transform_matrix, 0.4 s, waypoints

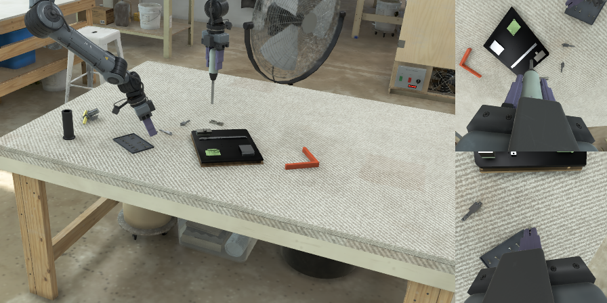R 352 -26 836, 26 29 -92, 91 -39 13, 2. L 428 200 1081, 1 0 -100, -99 -12 -1, 35. Base. Camera 1841 -1016 1663, -65 61 -45, 66 75 6
right matrix: 0.322 0.911 0.257 0.352 0.873 -0.391 0.292 -0.026 0.367 0.131 -0.921 0.836; gripper: 0.002
left matrix: 0.121 -0.993 0.007 0.428 -0.993 -0.121 -0.002 0.200 0.002 -0.006 -1.000 1.081; gripper: 0.035
base: 0.000 0.000 0.000

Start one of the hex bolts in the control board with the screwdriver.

right matrix: 0.362 0.796 0.486 0.412 0.582 -0.600 0.549 -0.016 0.728 0.084 -0.680 0.855; gripper: 0.000
left matrix: 0.049 -0.999 0.005 0.380 -0.999 -0.049 -0.002 0.117 0.002 -0.005 -1.000 1.096; gripper: 0.000
